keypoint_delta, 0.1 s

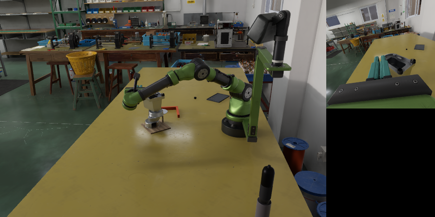R -130 398 1193, 7 9 99, 100 0 -7, 6. Camera 648, -1 39 92, 100 4 0

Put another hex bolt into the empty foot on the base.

R503500500507501500494501500
